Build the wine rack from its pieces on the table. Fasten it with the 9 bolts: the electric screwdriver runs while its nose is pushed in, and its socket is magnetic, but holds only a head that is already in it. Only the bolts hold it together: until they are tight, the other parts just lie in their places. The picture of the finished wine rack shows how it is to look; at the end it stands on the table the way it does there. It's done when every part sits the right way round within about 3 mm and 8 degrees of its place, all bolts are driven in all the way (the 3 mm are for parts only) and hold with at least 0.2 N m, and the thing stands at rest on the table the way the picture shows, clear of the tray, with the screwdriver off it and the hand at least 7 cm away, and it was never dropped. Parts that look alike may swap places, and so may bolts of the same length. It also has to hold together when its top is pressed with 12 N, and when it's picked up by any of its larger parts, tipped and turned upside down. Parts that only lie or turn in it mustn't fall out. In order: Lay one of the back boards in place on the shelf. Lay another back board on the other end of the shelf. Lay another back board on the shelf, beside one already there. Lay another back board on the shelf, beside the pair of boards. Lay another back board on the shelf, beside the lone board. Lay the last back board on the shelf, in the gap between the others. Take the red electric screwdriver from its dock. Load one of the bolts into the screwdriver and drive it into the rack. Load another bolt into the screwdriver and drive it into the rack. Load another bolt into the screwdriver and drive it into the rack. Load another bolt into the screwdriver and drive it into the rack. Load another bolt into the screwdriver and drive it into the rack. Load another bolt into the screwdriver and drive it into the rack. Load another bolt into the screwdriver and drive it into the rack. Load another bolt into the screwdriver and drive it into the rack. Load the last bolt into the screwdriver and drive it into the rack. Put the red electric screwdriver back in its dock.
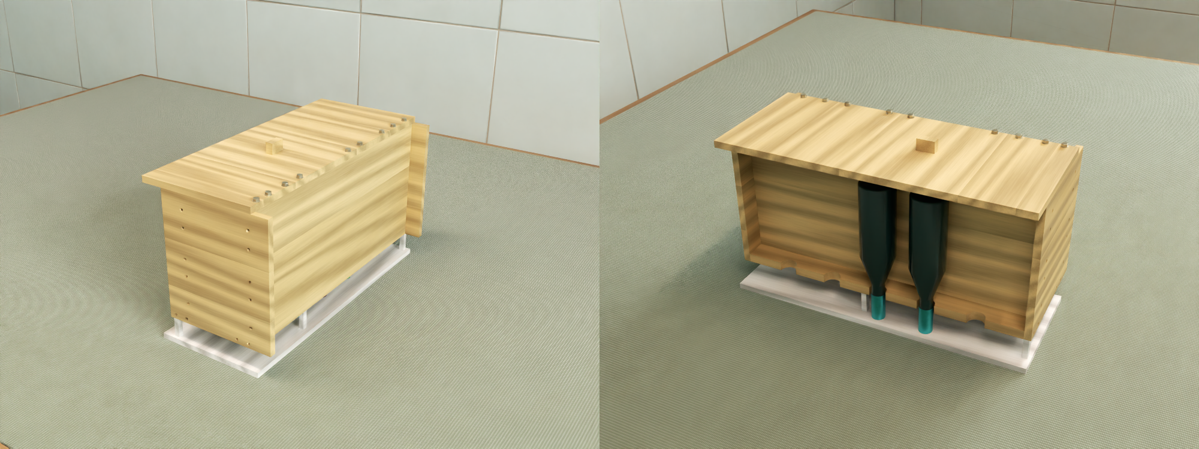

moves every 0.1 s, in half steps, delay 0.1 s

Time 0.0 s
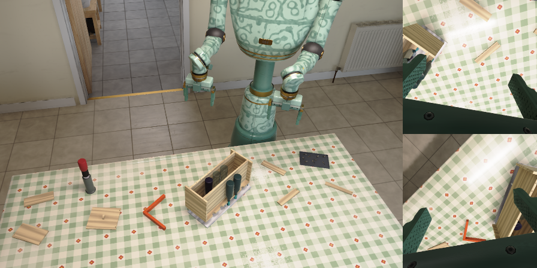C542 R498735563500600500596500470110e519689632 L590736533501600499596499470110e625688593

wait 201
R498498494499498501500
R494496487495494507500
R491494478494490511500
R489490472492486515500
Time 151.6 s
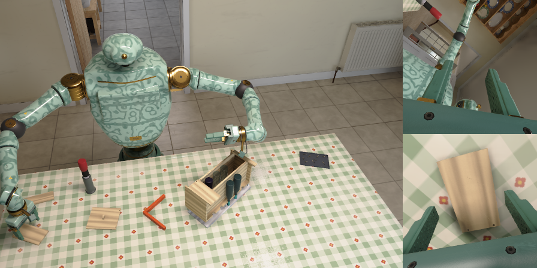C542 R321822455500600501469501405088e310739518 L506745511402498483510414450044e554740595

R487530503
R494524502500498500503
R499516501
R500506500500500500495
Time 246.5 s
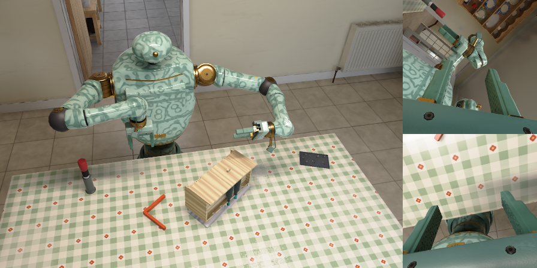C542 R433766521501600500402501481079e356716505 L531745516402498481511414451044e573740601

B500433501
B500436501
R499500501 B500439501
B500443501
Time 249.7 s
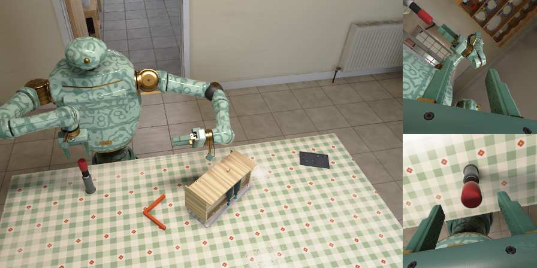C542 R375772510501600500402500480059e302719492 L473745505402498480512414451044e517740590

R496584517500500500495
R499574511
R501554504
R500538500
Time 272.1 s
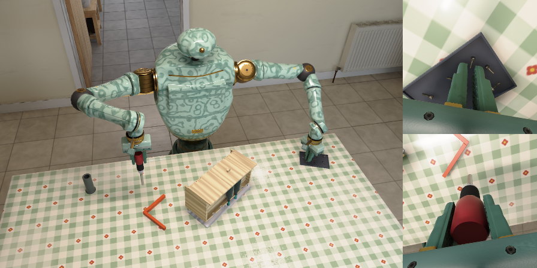C542 R441763496500600500402500483036e380715538 L638825559500600502449499586009e632731620

L499512501
L499510501
L500506500
L500502500
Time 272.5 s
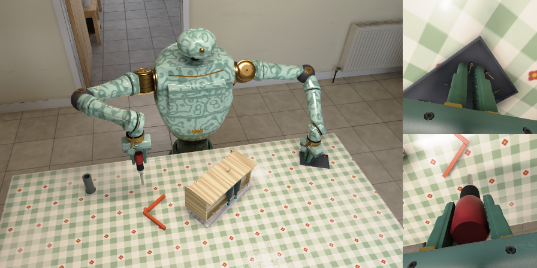C542 R441763496500600500402500483036e380714538 L638827559500600502449498586009e632732620

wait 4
L500500500
hold
L500500500500500500492
hold
hold
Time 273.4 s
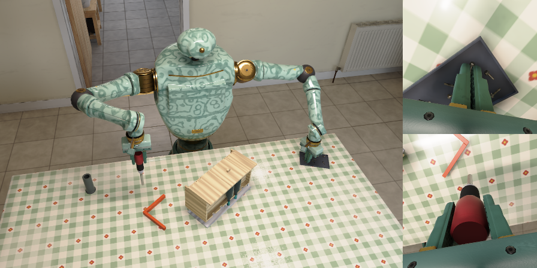C542 R441763496500600500402500483036e380715538 L638827559500600502449498586002e632733619

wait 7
R515488502 L500490500
R542474508 L501474499500502503500
R566462511 L500446500496504511500
R581456514 L494416502496504522500
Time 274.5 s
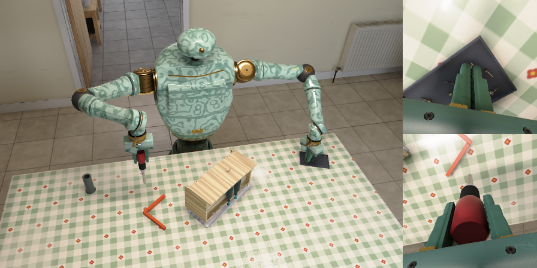C542 R447759497500600500402500483036e385712534 L638823559498600501450498586002e632730621

R591452516 L480400496494506529500
R594450519 L461402483492508534500
R595448517 L439416474492508534500
R594450519500498500500 L417434467491508535500
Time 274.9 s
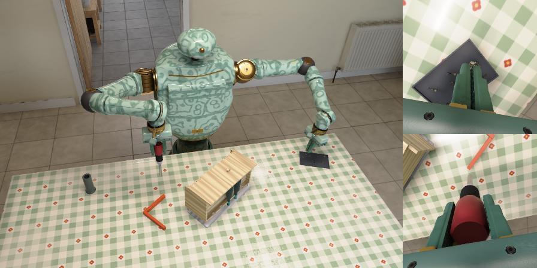C542 R466749500500600500402500483036e400705525 L632803557478597497455492589002e632724625

R591452518 L403450460491508535500
R588452518 L399458455491506535500
R588450518 L399462455491506535500
R590448517 L399464455489508533500
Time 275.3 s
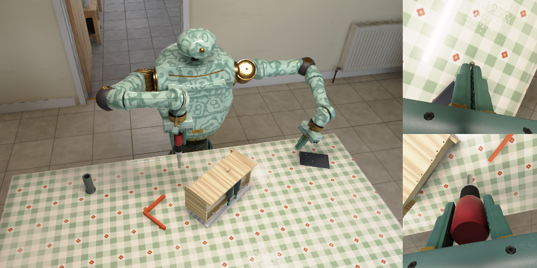C542 R486739503500600500402500482036e418698521 L612792548455589493462488592002e632726622

R593448514 L402466456488506535500
R593450514 L405468456488506535500
R593452514499498499500 L406466455487506533500
R593450514 L404460452487506533500e499522463
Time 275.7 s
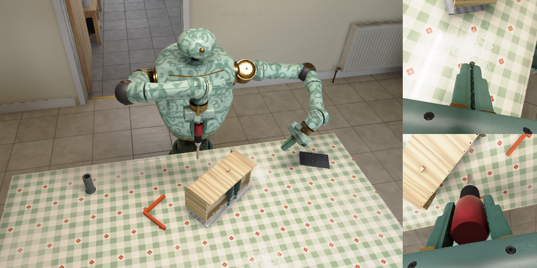C542 R506729506500600500402500482036e438690522 L592785539434575490470487595002e632732616

R587450514 L401458451487504533500
R580454515 L400462453487504533500
R560472511 L399466455487504533500
R535490506 L398464451487502533500
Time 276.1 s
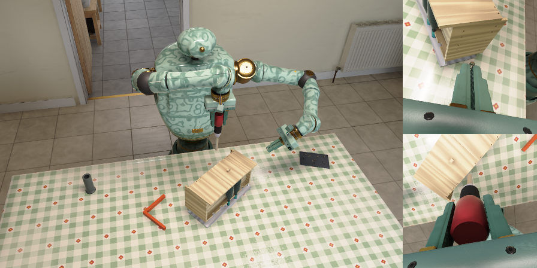C542 R526719509500600500402500481036e457685529 L569775529417554487478489597002e631738607

R513500502 L398462451487502533500
L401458451487502533500e484542442
L404456452485502532500
L405456450485502532500
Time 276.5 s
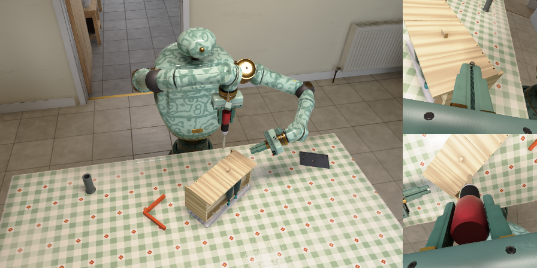C542 R528719509500600500402500481036e459685530 L549767519406531485482494598002e627747595

R499498501 L408460456485500532500
L410470465487500530500
R499498501 L427478474491500524500
L447486485495498512500
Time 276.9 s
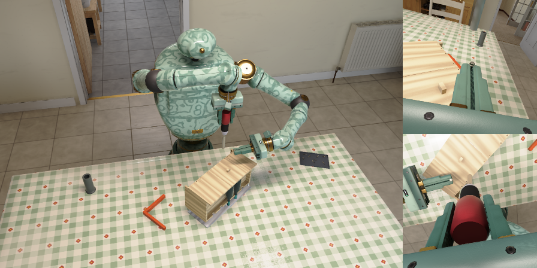C542 R527720509500600500402500481036e459685530 L532761512402512484484498599002e620758584

L468492494497498505500
L486496499
L497498500
hold
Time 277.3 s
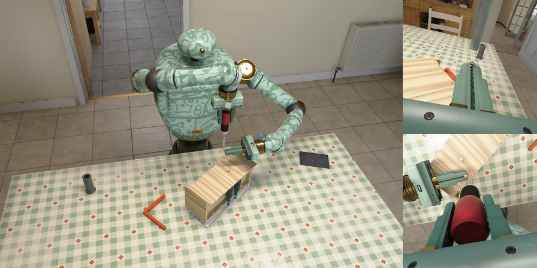C542 R528719509500600500402500481036e459685530 L527759510402508483483500599002e618760582

hold
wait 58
L494496500
L486490499
L483486499
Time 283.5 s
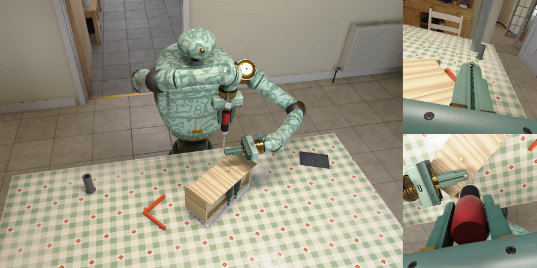C542 R528720509500600500402500481036e459685530 L525758510402508484483500599002e617760581

L487486498
L493488498
L497488500
L499488501
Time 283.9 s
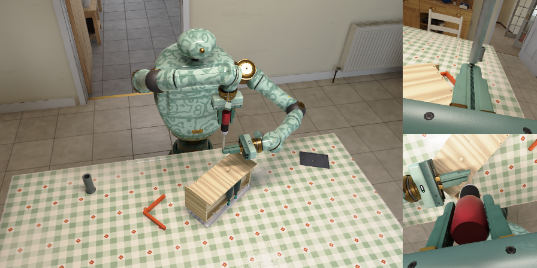C542 R527719509500600500402500481036e459685530 L524756509402508483483499599002e617759580

L499490501
L499488501
L499488501
L499488501
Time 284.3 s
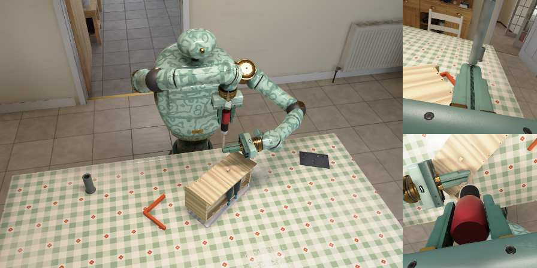C542 R527719509500600500402500481036e459685530 L524755509402509483483499599002e617758579

L499486501
L499488501
hold
hold
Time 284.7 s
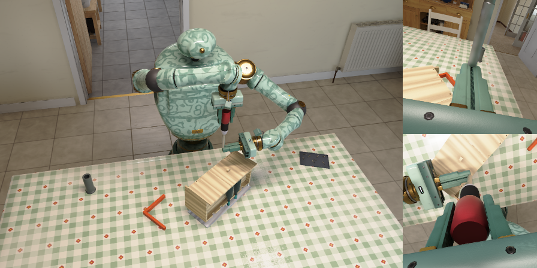C542 R527719509500600500402500481036e459685530 L524754509402508484483499599002e617758579

hold
hold
L499494501
hold
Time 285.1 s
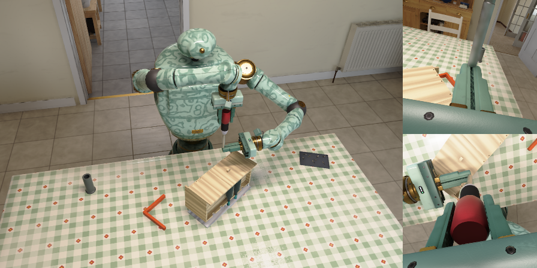C542 R527719509500600500402500481036e459685530 L524754509402508484483499599002e617758579

L499496501
L497504503
L497508503500500503514
L499506501501500501511
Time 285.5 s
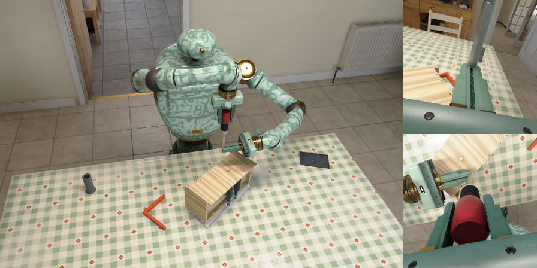C542 R527719509500600500402500481036e459685530 L523755510402508484483499599010e617759579

L499502501500500500500
hold
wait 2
L504502502
L518504505
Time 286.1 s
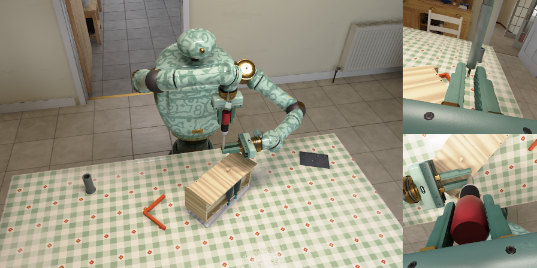C542 R527720509500600500402500481036e459685530 L524755510402508484483499599013e617759579

R504500507 L529506509
R514512525 L532504509
R524526545 L534506505504500499505
R533536564 L544516501522498494500
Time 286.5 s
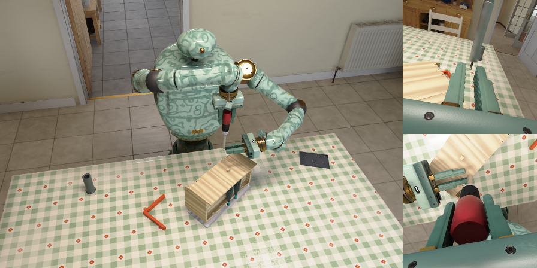C542 R530722512500600500402500481036e460687529 L529756511402508483483499599013e619758583

R539540578 L559526501540496488504
R539546580 L579534502555492484500
R535550573 L595540502562488483507e526444520
R528550556 L599540503565484480500
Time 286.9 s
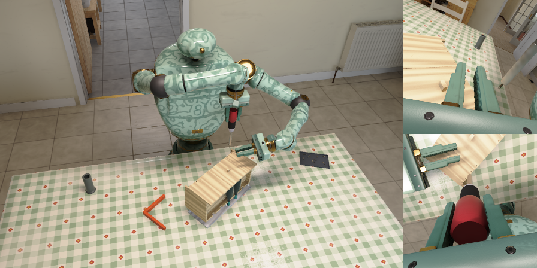C542 R539733530500600499402500481036e466693528 L546764510404525484476465590020e625749587

R522546537 L597540507565480480500
R512538519 L594546510564476478500
R502524506e503526492 L595548514561474478505
R499510501 L595546520559470480500e512474519
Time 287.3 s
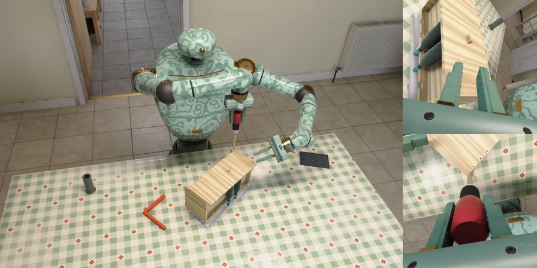C542 R542741535500600500402500481036e469699527 L565772510411544485457436564025e628741591

L593544527558468478500
L591540537555466478500
L587546544554462476505
R500498500 L584544546553458475500
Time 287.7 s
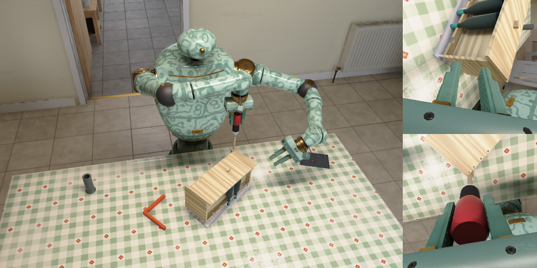C542 R542742535500600500402500481036e469699527 L585783515423563487436426521030e630736597

L580544555550456475500
L575542567545454476500
L568540576543452476505
L562536579541448474500
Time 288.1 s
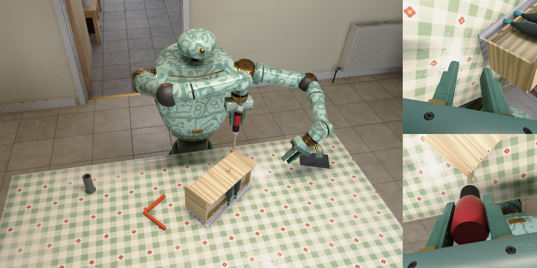C542 R542742535500600500402500481036e469699526 L605794529443581490425443466035e632733608

L556532581538446474500
L551532585533446474500
L548534588530444474504
L551534588527442473500
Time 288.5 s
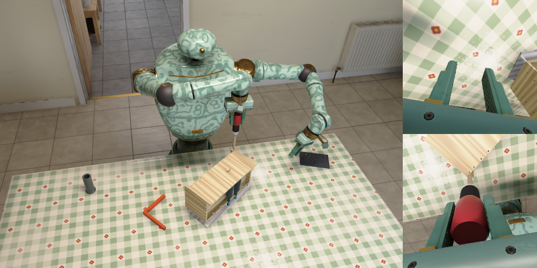C542 R542742534500600500402500481036e469699526 L616801545461592492436467430039e632728622

L553536587526440472503
L554536586520440471500
L550540578517442471500
L539552559514444474500
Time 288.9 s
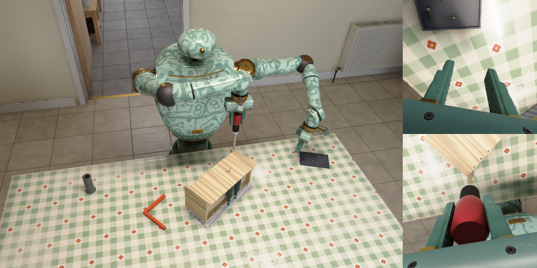C542 R542742534500600500402500481036e469699526 L629809564484599496470491405042e630723633

L526558536510454478500
L510548515504472486500
L502530506502488493505
L499514501500496497500
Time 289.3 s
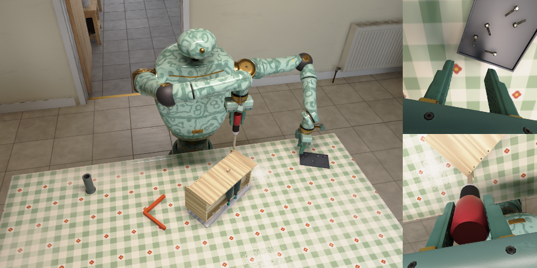C542 R542742534500600500402500481036e469699526 L635821571499600499497499400047e630724632

L499504501499500499497
L500498500
L500498500500500500500
hold
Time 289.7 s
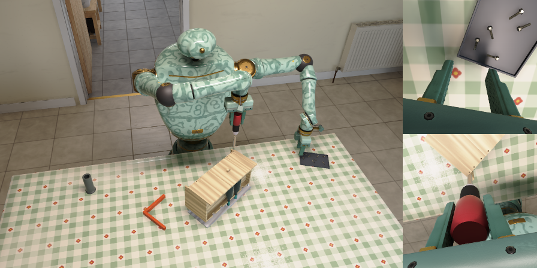C542 R542742535500600500402500481036e469699527 L634821571499600499498499400044e631724631

hold
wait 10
R499500499
R500504497
R500506497
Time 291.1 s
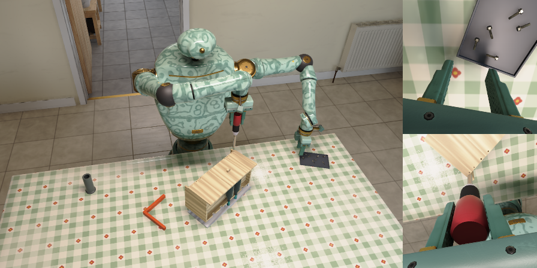C542 R542743534500600500402500481036e469700526 L634821571499600499498499400044e631724631

R500508497
R499506499
R497504500
hold
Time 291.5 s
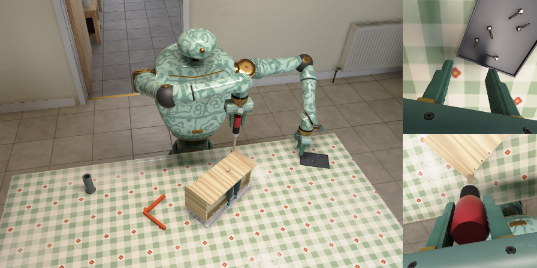C542 R542745533500600500402500481036e469701526 L634821571499600499498499400044e631724631

R499500501
R500500500
hold
R500502500
R501506501
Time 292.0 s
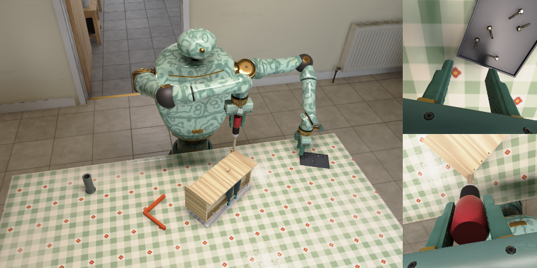C542 R542745533500600500402500481036e469701526 L634821571499600499498499400044e631724631

R501508501
R500496500
hold
hold
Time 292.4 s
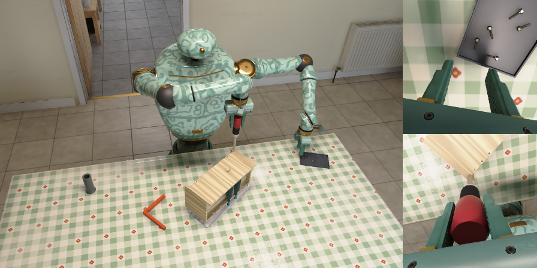C542 R543745533500600500402500481036e469701526 L634821571499600499498499400044e631724631

hold
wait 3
R500498503
R500500506
hold
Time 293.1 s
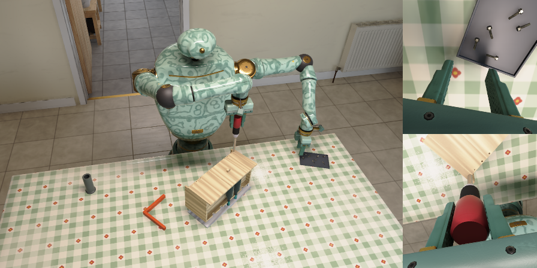C542 R543745534500600500402500481036e469701526 L634821571499600499498499400044e631724631

hold
R498496504
hold
R499498501
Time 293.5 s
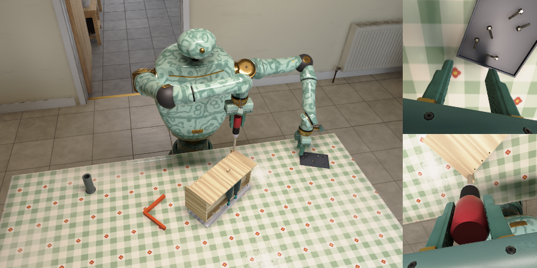C542 R542745534500600500402500481036e469701526 L634821571499600499498499400044e631724631

R499498499
R499500499
R499502499
R499504501
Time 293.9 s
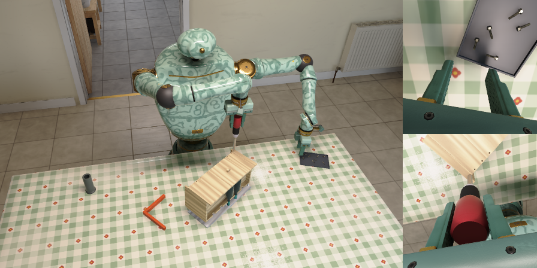C542 R542745534500600500402500481036e469701526 L634821571499600499498499400044e631724631

R500504503
R500504503
R499502501
R499500501
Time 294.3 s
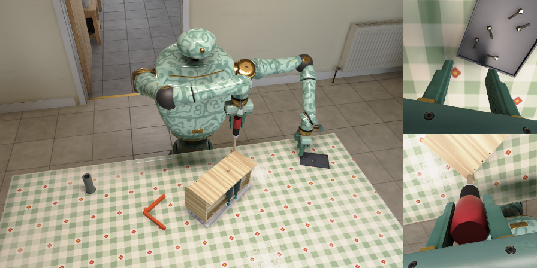C542 R542747534500600500402500481036e469702525 L634821571499600499498499400044e631724631

R499498501501500499500
hold
hold
hold
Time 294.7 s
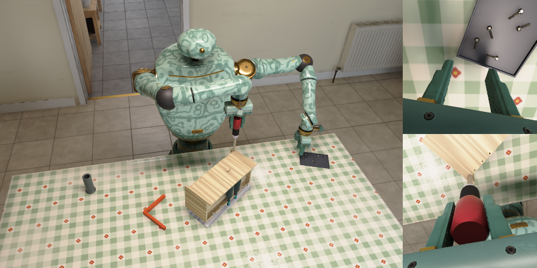C542 R542747534500600500402500481036e469702525 L634821571499600499498499400044e631724631

hold
R501500501
hold
R501500499
hold
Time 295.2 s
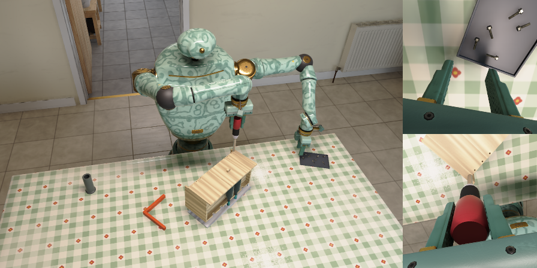C542 R542747534500600500402500481036e469702526 L634821571499600499498499400044e631724631

R501500499
hold
R501498499
hold
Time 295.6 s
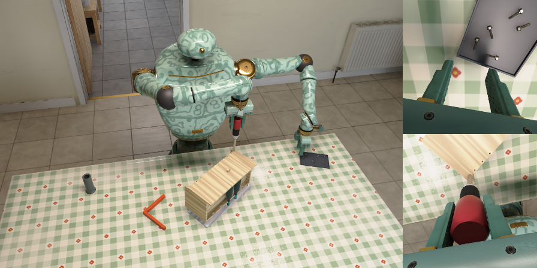C542 R543747533500600500402500481036e469702526 L634821571499600499498499400044e631724631

hold
hold
Re497486503
R501500501
